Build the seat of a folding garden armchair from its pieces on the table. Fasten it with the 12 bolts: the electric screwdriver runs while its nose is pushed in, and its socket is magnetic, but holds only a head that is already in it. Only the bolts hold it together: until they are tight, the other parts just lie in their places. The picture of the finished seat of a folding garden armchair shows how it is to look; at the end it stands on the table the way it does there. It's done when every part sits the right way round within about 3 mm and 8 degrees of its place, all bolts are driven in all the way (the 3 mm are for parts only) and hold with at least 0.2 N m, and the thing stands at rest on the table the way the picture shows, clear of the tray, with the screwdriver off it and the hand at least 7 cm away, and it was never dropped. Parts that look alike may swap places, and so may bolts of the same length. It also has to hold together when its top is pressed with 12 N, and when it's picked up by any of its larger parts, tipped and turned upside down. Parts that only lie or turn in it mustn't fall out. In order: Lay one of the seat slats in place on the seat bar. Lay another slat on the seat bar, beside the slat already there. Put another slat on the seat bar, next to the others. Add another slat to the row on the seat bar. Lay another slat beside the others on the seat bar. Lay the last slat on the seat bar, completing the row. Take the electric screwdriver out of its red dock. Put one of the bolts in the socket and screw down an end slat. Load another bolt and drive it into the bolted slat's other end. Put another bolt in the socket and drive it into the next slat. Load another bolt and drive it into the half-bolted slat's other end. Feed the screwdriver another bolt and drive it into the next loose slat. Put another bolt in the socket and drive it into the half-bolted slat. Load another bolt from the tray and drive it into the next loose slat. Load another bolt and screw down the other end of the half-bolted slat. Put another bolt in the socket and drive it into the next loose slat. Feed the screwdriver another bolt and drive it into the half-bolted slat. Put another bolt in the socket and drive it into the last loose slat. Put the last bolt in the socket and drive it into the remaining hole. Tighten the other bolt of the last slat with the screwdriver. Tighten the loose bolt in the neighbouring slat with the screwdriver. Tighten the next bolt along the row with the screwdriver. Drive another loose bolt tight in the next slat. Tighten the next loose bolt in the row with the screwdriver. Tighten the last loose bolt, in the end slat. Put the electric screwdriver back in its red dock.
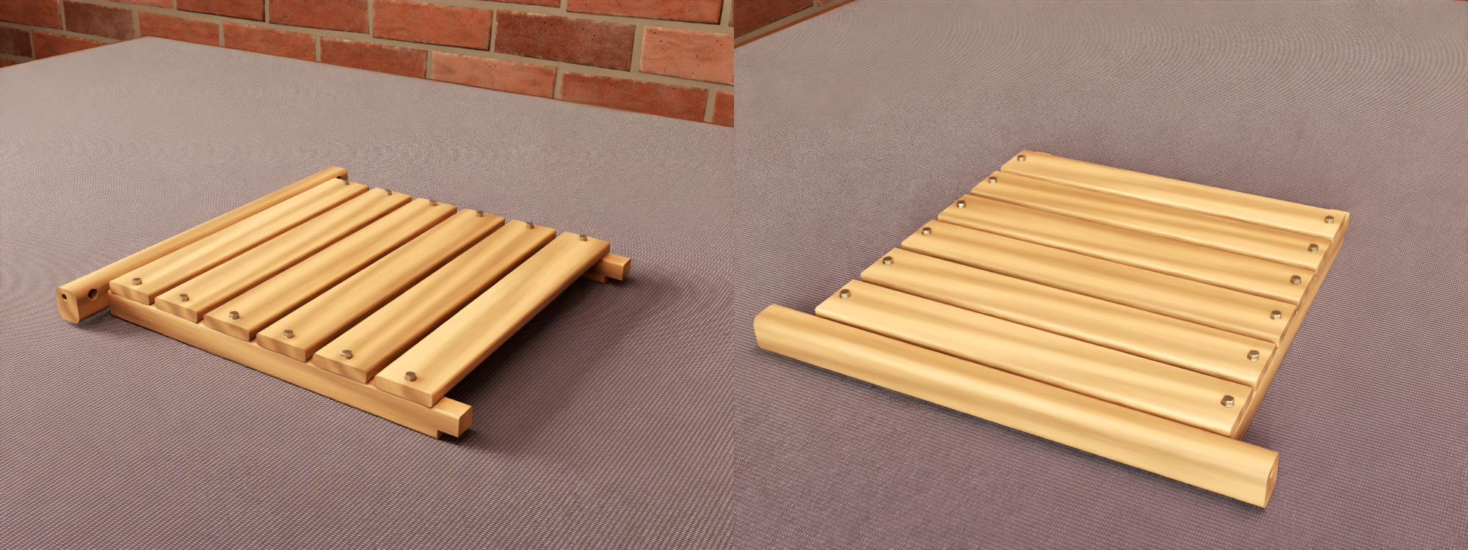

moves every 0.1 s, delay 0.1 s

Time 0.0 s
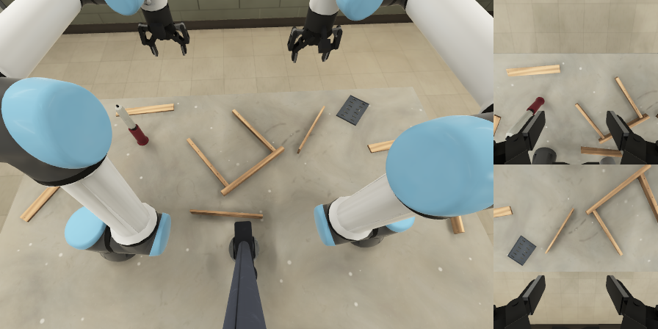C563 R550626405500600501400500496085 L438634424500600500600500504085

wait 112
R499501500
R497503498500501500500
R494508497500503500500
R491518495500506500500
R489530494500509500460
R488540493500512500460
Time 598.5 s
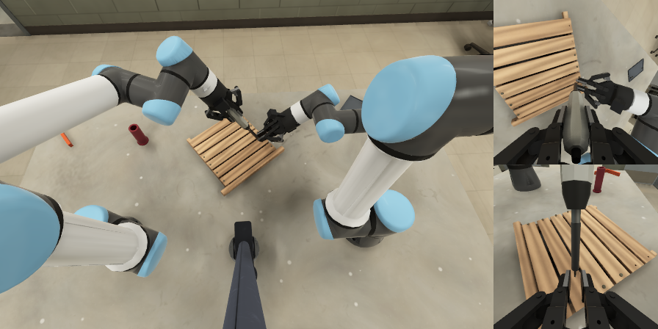C563 R515692378424564488484499599015 L492655375546588507580455539027

R517483504 L491490499500500501500
R523479506500500499500 L485487498500500502500
R529478510499501497500 L479487497500499505500
R535479513499503495500 L473489497499499508500
R540483516499505492500 L469492497499499511500
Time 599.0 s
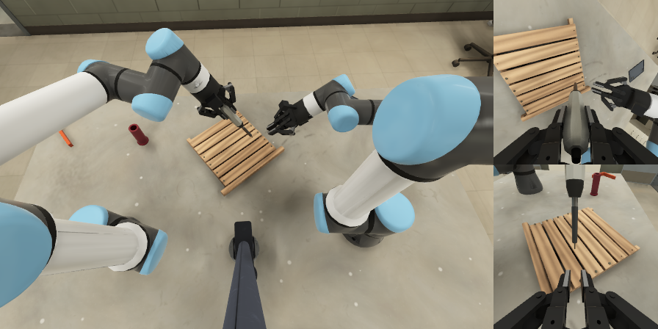C563 R526683381425565489485500599015 L485649374543590507582458540027

R543487519498506489500 L467495497498499512500
R544492521497507488500 L468498497498500513500
R545495522498508488495 L468499498498500514500
R546497522498508488500 L468501499497500514500
R546499521497508488500 L469504499497500513500
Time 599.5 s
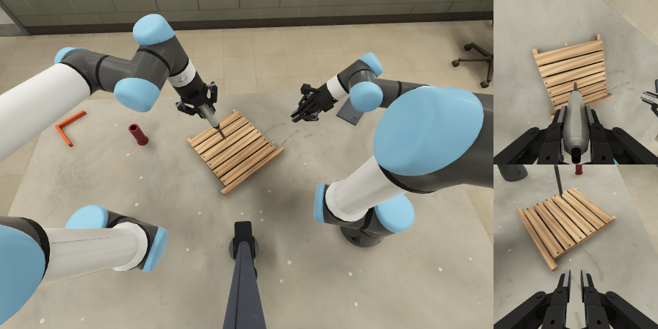C563 R547676389435576495496504600015 L470647372525597506588475541027

R546500522497509488500 L470507499497501512500
R546501522498509488500 L472508499497501511500
R546502522498509488500 L478509500498500508500
R545503522498509488500 L486508500499500504500
R546505523498509488500 L493506500
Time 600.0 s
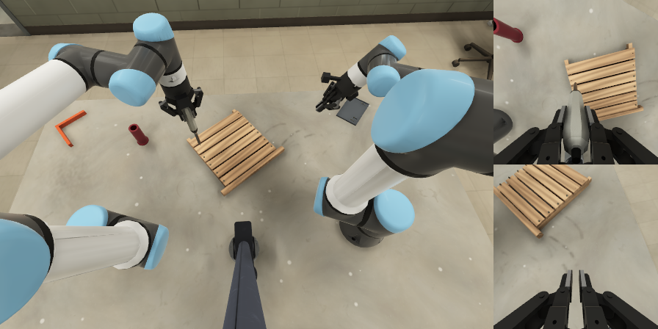C563 R575676401452588500516508598010 L453651372503600501591497541027

R546507522498509489500 L498504500
R546507522498510489500 L499502500500500501500
R545507522498510489500 L500501500
R545508523498510489500 L500501500
R545510523498510489500 L500502500
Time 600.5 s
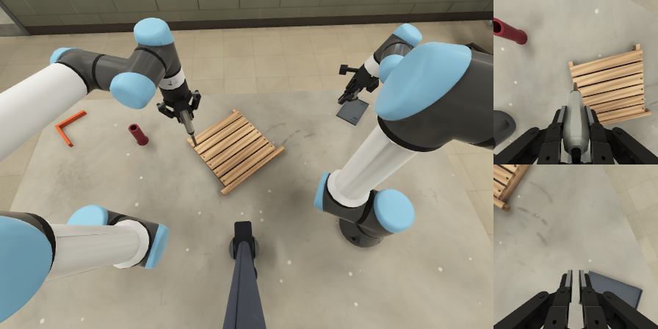C563 R597679411469595503532508594010 L451653372501600500591499541027

R545511523498510489500
R544512522498510489500 L500501500
R544515521498510489500 L500501500
R542518521498510489500 L500501500
R538522519499508491500 L500501500
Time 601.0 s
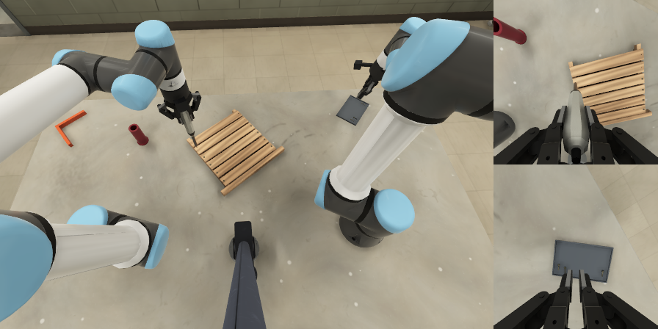C563 R621684423487599502550505586010 L451654372501600500591499541027

R531524516499506493500 L500501500
R523524511500505495500 L500501500
R514521507
R506516503
R502511501500500499500
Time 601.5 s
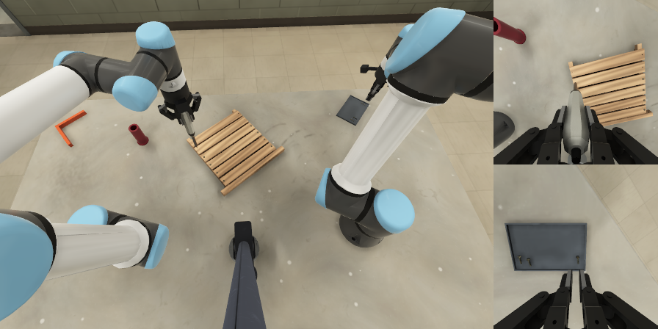C563 R639697431499600500561501579010 L451655372501600500591499541027

hold
R500502500
hold
hold
hold
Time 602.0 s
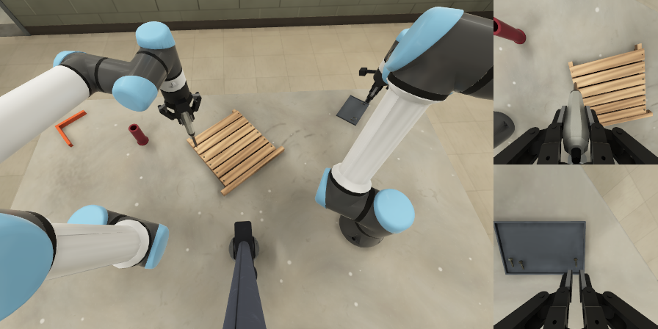C563 R639700431500600500561500579010 L451655372501600500591499541027

hold
hold
hold
hold
hold
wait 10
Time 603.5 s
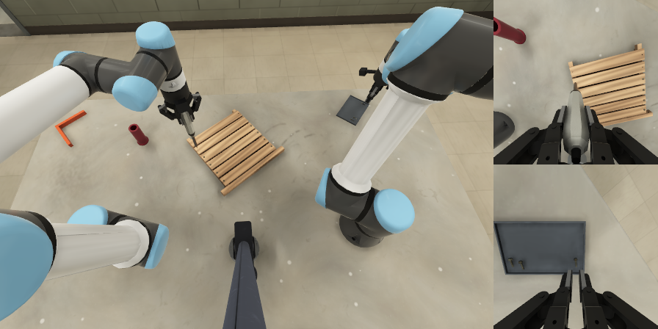C563 R639700431500600500561500579010 L451655372501600500591499541027

hold
hold
hold
hold
hold
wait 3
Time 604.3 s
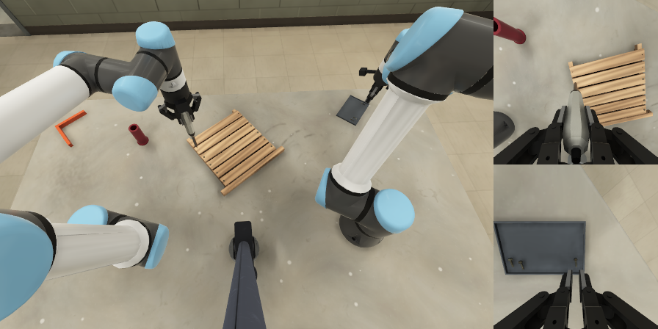C563 R639700431500600500561500579010 L451655372501600500591499541027

hold
hold
hold
hold
hold
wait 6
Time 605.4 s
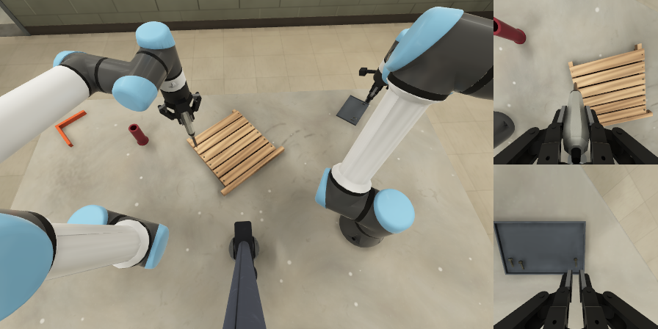C563 R639700431500600500561500579010 L451655372501600500591499541027

hold
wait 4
R500502500 L500500500
R499504500 L501500499
R499506500 L501501498
R499506499
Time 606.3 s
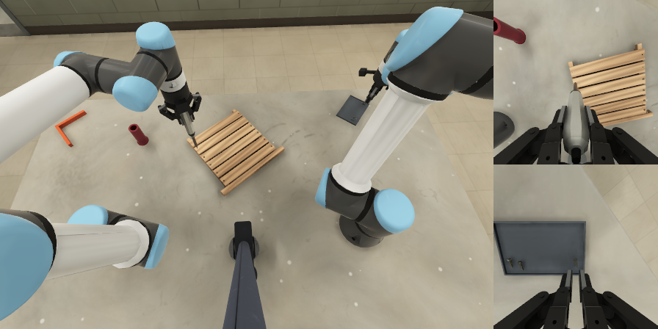C563 R639700431500600500561500579010 L451656372501600500591499541027

R499507499 L501501499
R499506499 L501501498
R499505499 L501501498
R499504500 L501500499
R499504500 L500501500
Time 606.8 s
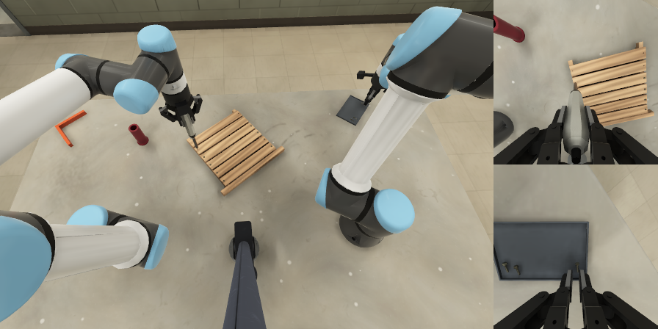C563 R638704430500600500561500579010 L451657371501600500591499541027

R500503500 L500501500
R501502500 L500501500
R500502500 L500501500
R500502500
R500502500 L500501500
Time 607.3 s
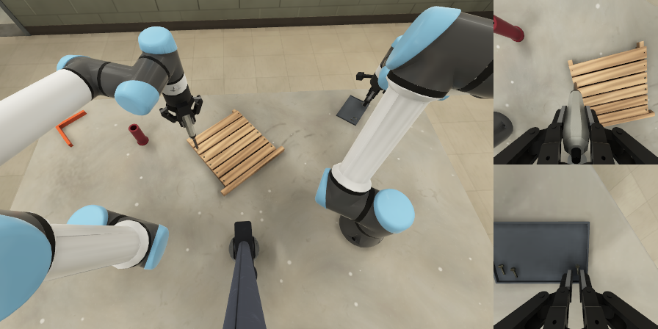C563 R638705430500600500561500579010 L452658371501600500591499541027

R499502499 L500501500
R499501499500500499503 L500501500
R499501499500500500503
R500501500500500500495 L500500500
L500500500
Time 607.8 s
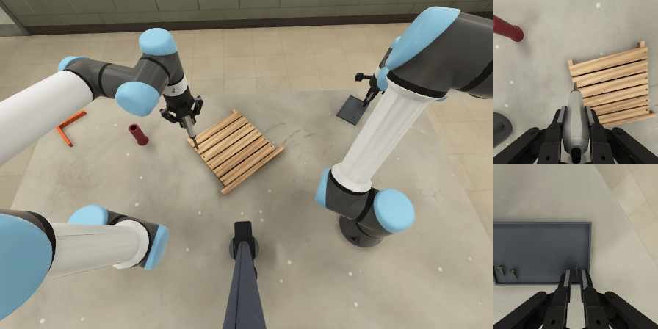C563 R638706430500600500561500579013 L452658371501600500591499541027

hold
hold
hold
hold
hold
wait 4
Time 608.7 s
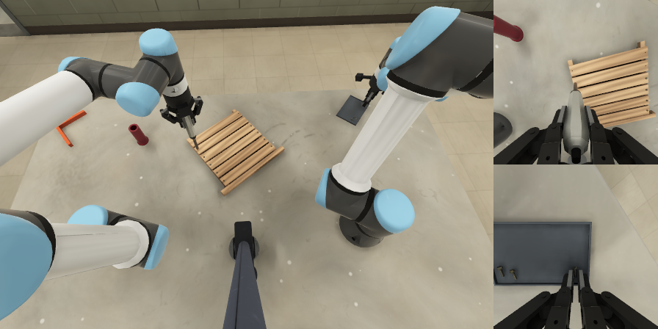C563 R638706430500600500561500579006 L452659371501600500591499541027

hold
hold
hold
R499500500
R498500501
R498500501
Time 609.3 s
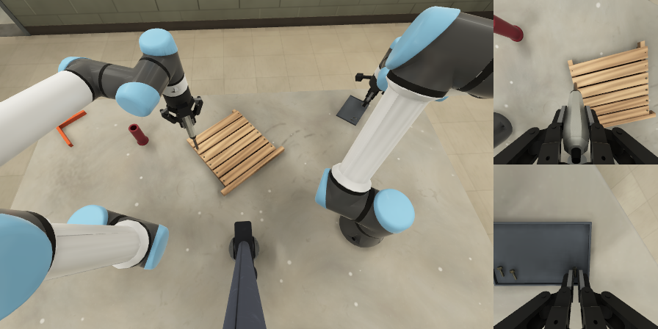C563 R638706430500600500561500579006 L452659371501600500591499541027

R499500501
R499501501
hold
R500501500
hold
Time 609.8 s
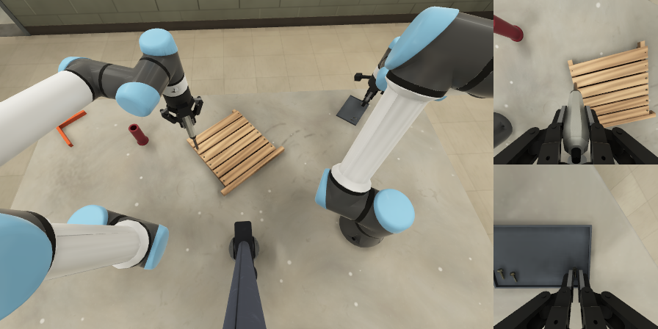C563 R637706431500600500561500579006 L452659371501600500591499541027

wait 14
R500501500500500500495
hold
hold
hold
hold
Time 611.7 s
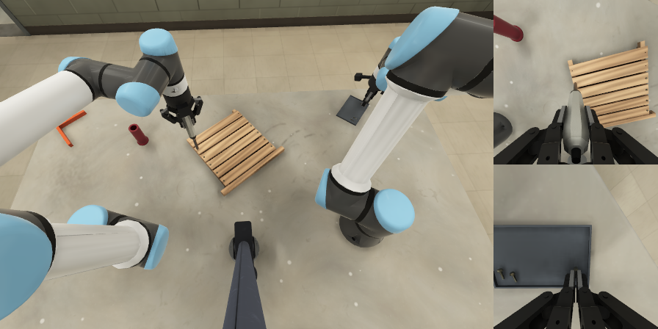C563 R637706431500600500561500579001 L452659371501600500591499541027

hold
hold
hold
hold
hold
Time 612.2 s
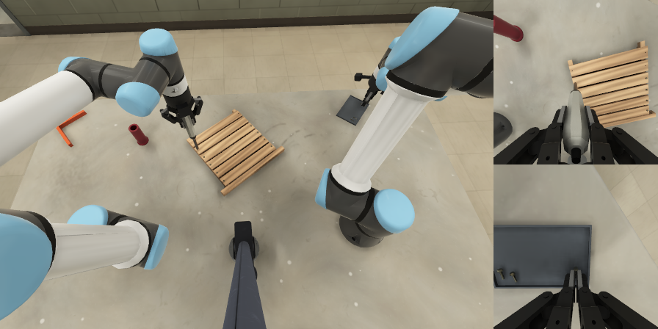C563 R637706431500600500561500579001 L452659371501600500591499541027

hold
hold
hold
hold
hold
hold
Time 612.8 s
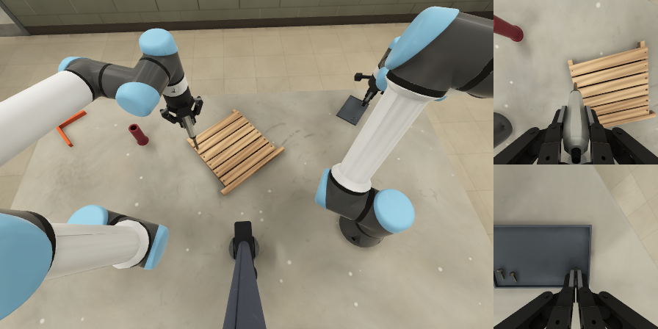C563 R637706431500600500561500579001 L452659371501600500591499541027

hold
hold
hold
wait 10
R500500499
R500499500 L500500500
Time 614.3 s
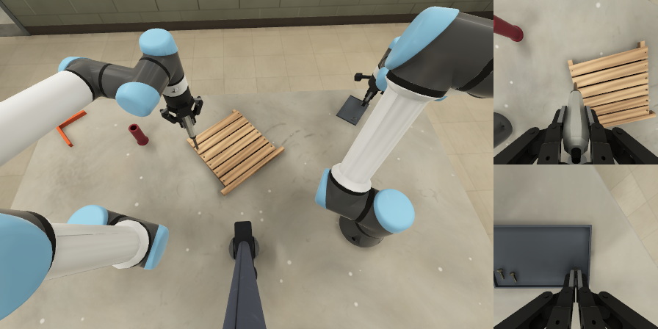C563 R637706431500600500561500579001 L452659371501600500591499541027

R500495500
R500487500 L500501500
R499479500 L500501500
R494473498 L500502500
R488469495501500500500
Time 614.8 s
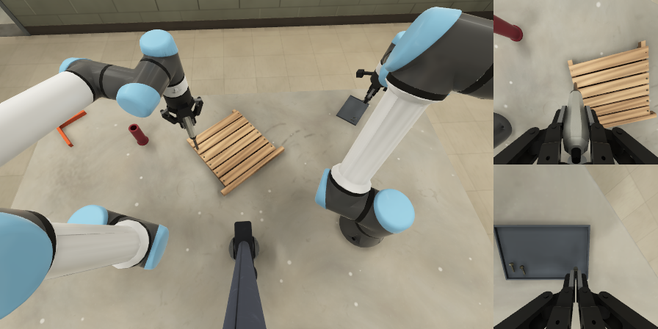C563 R637700430500600500561500579001 L452659371501600500591499541027

R477471490503499501500 L500501499
R467476485505499502500
R460482483507499503500 L500501500
R456487482508499504500
R454492481508499504500
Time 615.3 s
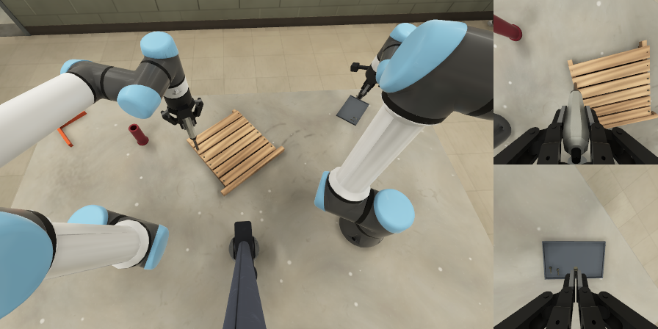C563 R620687424497599510560494580001 L452660371501600500591499541027

R454493480508498505500 L499501500
R454494479508498506500
R455495480508498507500 L499501499
R454496480507497507500 L500501498
R454497480507497507500 L501501498
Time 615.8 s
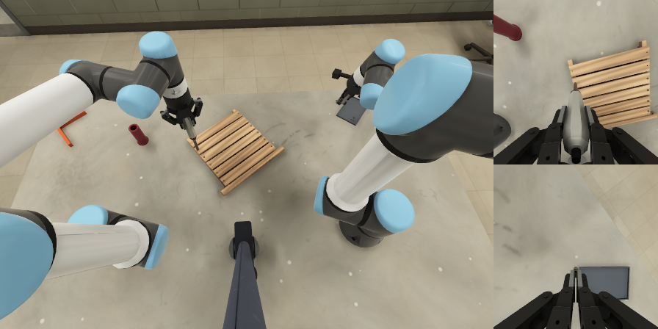C563 R595683413488596525558487580001 L451660371501600500591499541027

R453497480507497508500 L502501500
R454498480506497509500 L502501501
R453500480505496509500 L500501502
R452501480505496509500 L499501502
R453501481504496509500 L497501501
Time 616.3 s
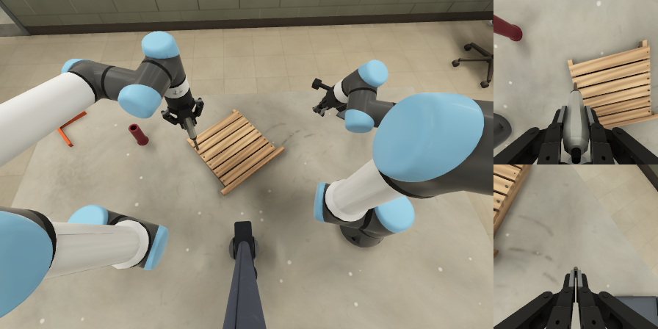C563 R569682402473590534555485582001 L452660371500600500591500541027

R453501481504496509500 L497501499
R453501480504495509500 L499501497
R453502480503495510500 L502501497
R453503481502495510500 L503501499
R452505480502495510500 L503501502
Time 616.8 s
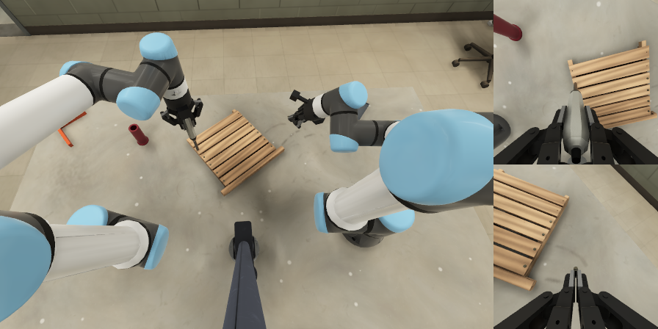C563 R546683393459583538552487585001 L451660370501600501591499541027

R452505480501494510500 L501501503
R453506480501494510500 L498501504
R453507481501494510500 L496501501
R452508481500494510500 L496501498
R453509482500494509500 L499501496
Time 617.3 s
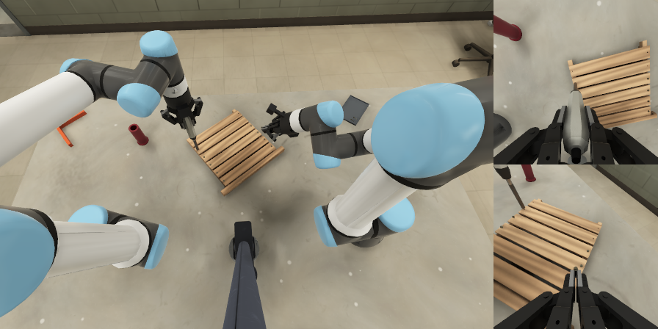C563 R517686381441573534544494590001 L451660371501600500591499541027

R454511483500494509500 L501501497
R456514484500494508500 L502501499
R461517487499495507500 L502501501
R471518491 L501502502
R481518495500499502500 L500503502
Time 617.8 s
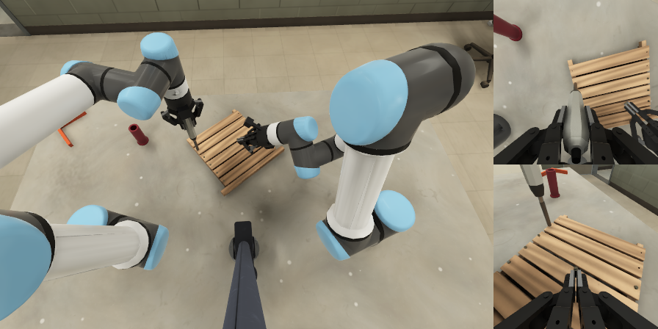C563 R494693373429565527536500593001 L452660371500600501591499541027

R491515498 L500503501
R497511499 L500503500
R499507500 L500503500
R499505501
R500504501
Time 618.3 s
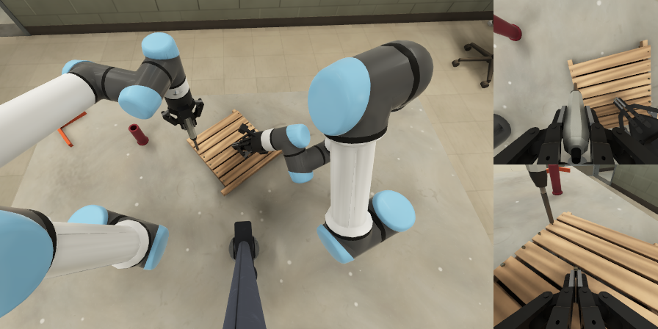C563 R490699372428564527535500594001 L452661371500600500591500541027

R500503500 L499503500
R500503500500500500500
L500503500
hold
hold
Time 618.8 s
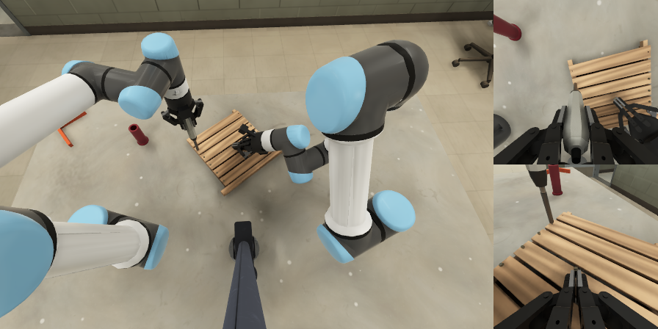C563 R490699372428563527535499594001 L452661371501600500591499541027

hold
L500503500
hold
hold
hold
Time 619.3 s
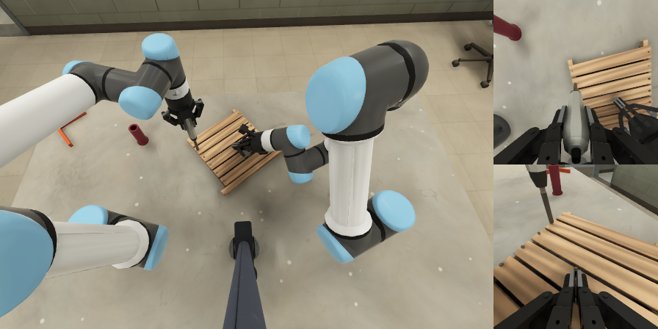C563 R490699372428563527535499594001 L452661371500600500591500541027

hold
hold
hold
hold
hold
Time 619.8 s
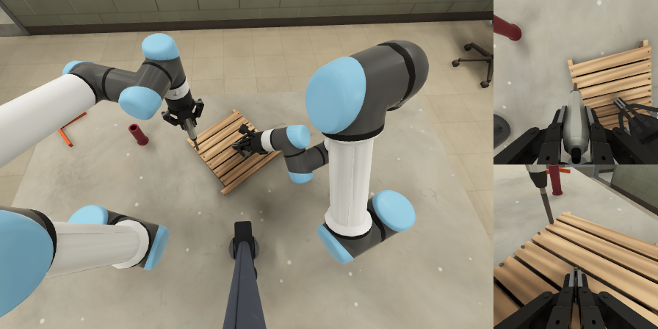C563 R490699372428563527535499594001 L452661371500600500591500541027

hold
hold
hold
hold
hold
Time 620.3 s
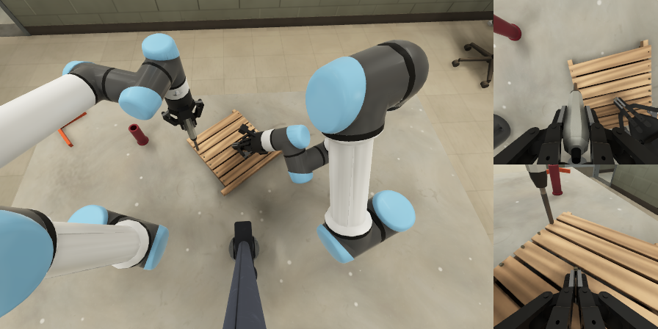C563 R490699372428563527535499594001 L452661371500600500591500541027

hold
hold
hold
hold
hold
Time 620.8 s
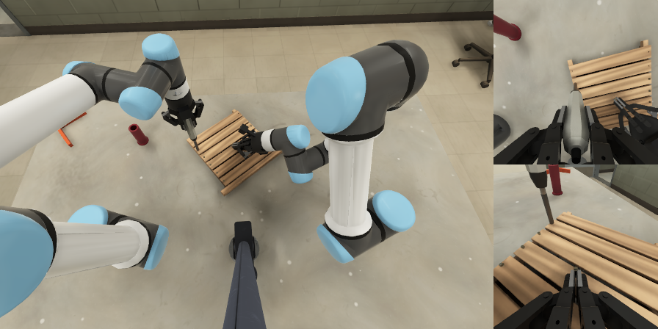C563 R490699372428563527535499594001 L452661371500600500591500541027

hold
hold
hold
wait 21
L500500500
L500499500
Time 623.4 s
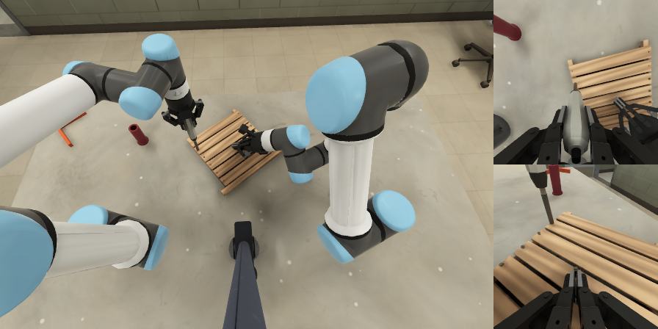C563 R490699372428563527535499594001 L452661371500600500591500541027

L499496500
L499491500
L501484502499500499500
L503479504498500498500
L505479509496501494500
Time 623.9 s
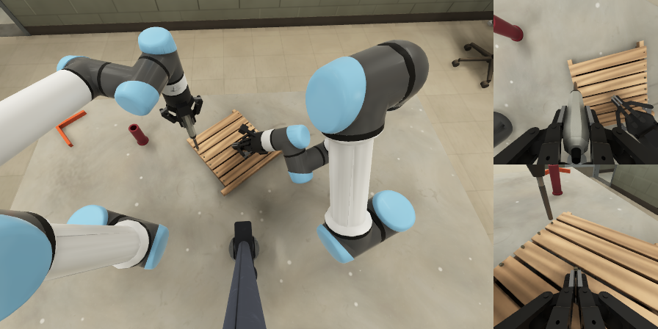C563 R490699372428563527535500594001 L452657371502600499591499541027

L507480515493501488500
R500501500 L508484519491501483500
R500498500 L509489520491500479500
R500494500 L511494519492499477500
R500490500 L511498515494499478500
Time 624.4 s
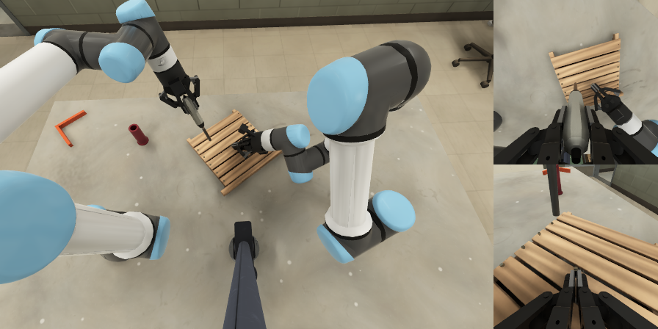C563 R490699372428564527535500594001 L456648380529595486589479542027

R500488500 L511502510496499482500
R500488500 L511506505497499488500
R500491500 L509508502499499494500
R500494500 L506508500
R500496501 L504506499
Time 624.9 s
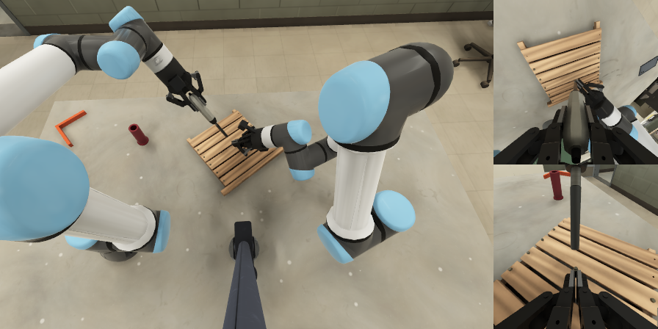C563 R490693372428564527535500594001 L462651383550584481581462545027

L503504498
R500500500 L502502499500500499500
L501501500
L501501500
hold
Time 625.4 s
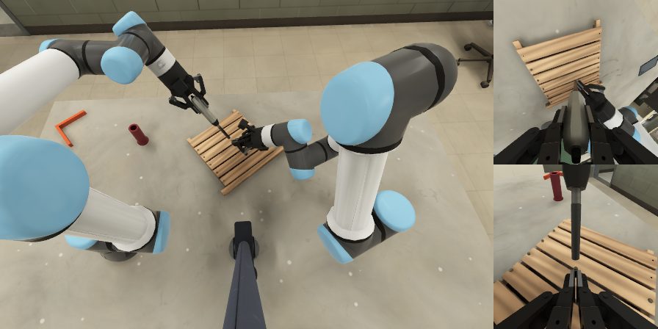C563 R490693372428564527535500594001 L463653383551584481581462545027

L500500500
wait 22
L501500500
L501501500
L501503499
L502503499
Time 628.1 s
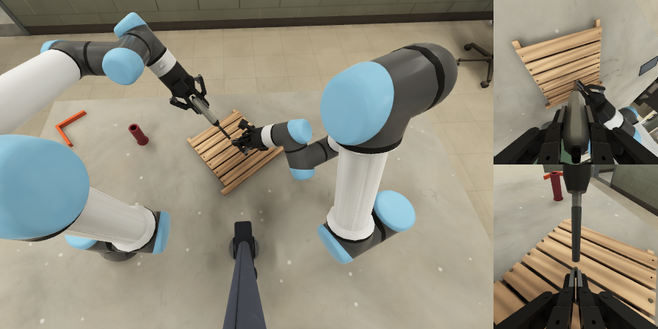C563 R490693372428564527535500594001 L464654383551584481581462545027

R500499500 L502502500
L501502500
L501502500
L501502499
L501501499
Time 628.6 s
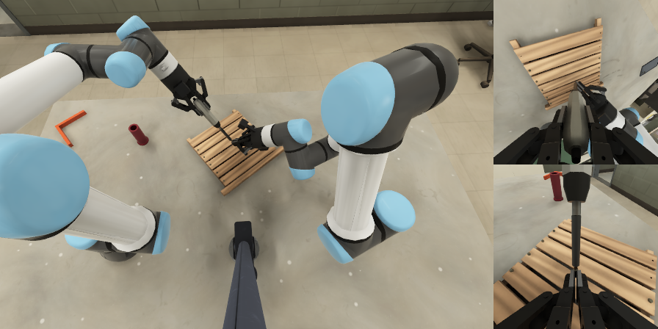C563 R490692372428564527535500594001 L464655382551584481581462545027

L501501500499499500500
L501501500497496501500
L501500500494491502500
R500500500 L500500499489482503500
L500501499485474505500
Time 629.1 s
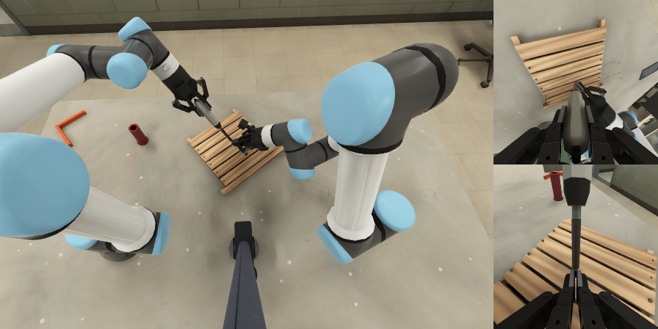C563 R490693372428564527535500594001 L465656382550584481579464550027

L500501499483471506500
L500500500484473506500
L500500500494490502500
L501500500506511498500
L501500500515526494500
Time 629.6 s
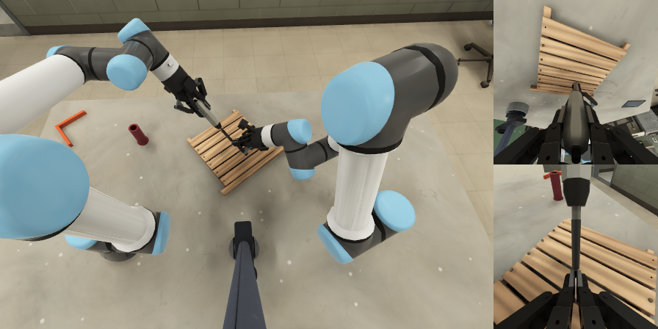C563 R490693372428564527535500594002 L465656382551584481551488585027

L501500500521534492500
L501501500523538492500
L501501500523539492500
L500500500522538492500
L500500500522536492500
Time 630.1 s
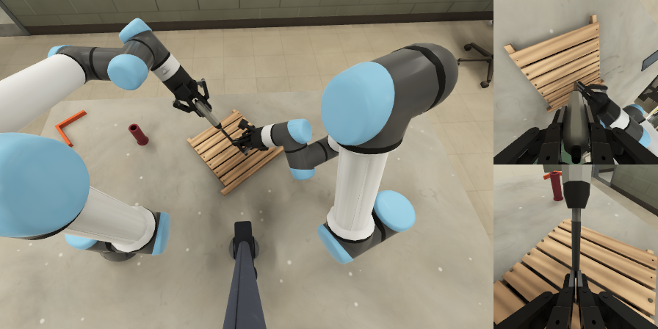C563 R490693372428564527535500594002 L465657382551584481585456530027

L500500500513522496500
L500500500503506499500
L500500500494490503500
L500500500488480505500
L500500500485476506500
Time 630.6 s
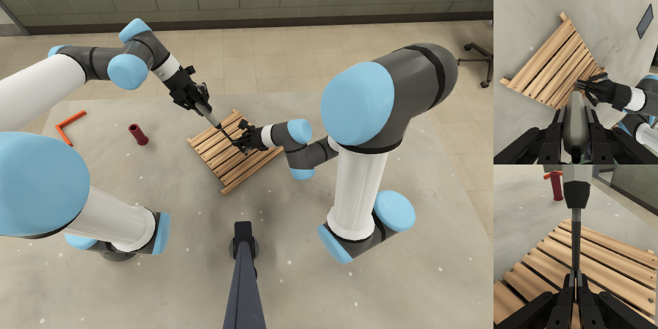C563 R490693372428564527535500594001 L465657382551584480585448499027

L500500500485475505500
L500500500488480504500
L500500500492486503500
L500500500495492502500
hold
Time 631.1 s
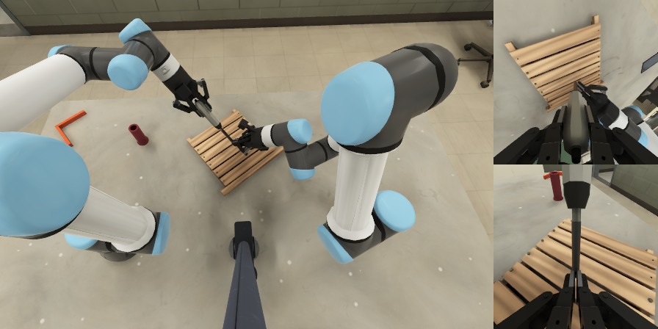C563 R490693372428564527535500594001 L465657382551584481582460540027

hold
hold
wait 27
R500500500500500500514
R500500500500500500509
hold
